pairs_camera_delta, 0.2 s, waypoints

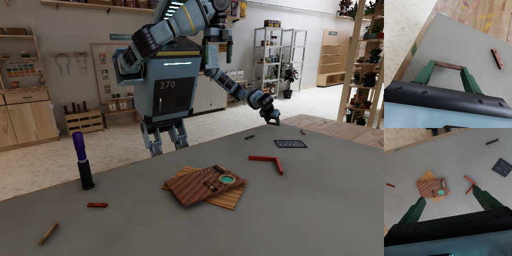R 106 -277 886, 3 95 32, 83 -20 52, 110. L 524 -33 1389, 47 60 65, 70 20 -69, 62. Base. Camera 472, -3 -95 -31

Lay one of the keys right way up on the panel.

R: position x=+0 y=+0 z=+0 | L: position x=-1 y=-24 z=-8 rotation rx=+0.1 ry=-0.1 rz=+0.0 grip=-11 | base forward=+0 left=+0 turn_left=+0.0
